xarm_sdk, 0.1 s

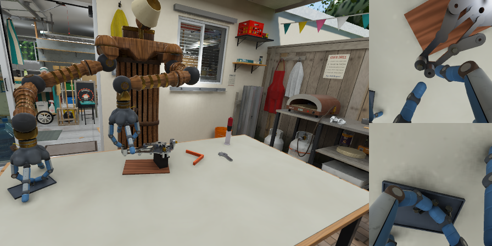R 639 -561 6, 0 0 -100, -7 100 0, 0, tips 0 -9 162, 132 0 169, 0 10 162, -132 0 169. L 667 -169 177, 0 2 -100, -15 99 2, 31, tips 0 25 179, 146 0 158, 0 -25 179, -146 0 158. Base. Camera 1549 -221 540, -89 36 -27, 36 93 7
right.set_servo_cartesian([639.5, -561.5, 6.1, 180.0, 0.1, -176.1])
right.set_gripper_position(0)
right.move_thumb(0.0, -9.2, 161.8)
right.move_index(132.2, 0.1, 168.8)
right.move_middle(-0.1, 9.6, 161.9)
right.move_ring(-132.0, 0.0, 168.9)
left.set_servo_cartesian([667.5, -169.1, 176.6, 178.7, 0.2, -171.2])
left.set_gripper_position(134)
left.move_thumb(0.0, 25.0, 178.6)
left.move_index(145.7, -0.1, 157.7)
left.move_middle(-0.3, -25.5, 179.0)
left.move_ring(-145.8, 0.1, 157.8)
base.move(0.0, 0.0, 0.0)

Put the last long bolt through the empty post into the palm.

right.set_servo_cartesian([639.5, -561.6, 5.4, 180.0, 0.1, -176.1])
right.set_gripper_position(2)
right.move_thumb(0.0, -6.2, 160.8)
right.move_index(131.2, 0.1, 168.8)
right.move_middle(-0.1, 6.2, 160.0)
right.move_ring(-131.0, 0.0, 168.9)
left.set_servo_cartesian([667.5, -169.1, 176.6, 178.7, 0.2, -171.3])
left.move_thumb(0.0, 24.8, 178.6)
left.move_index(145.7, -0.1, 157.6)
left.move_middle(-0.3, -25.4, 179.0)
left.move_ring(-145.8, 0.2, 157.9)
base.move(0.0, -0.1, 0.0)
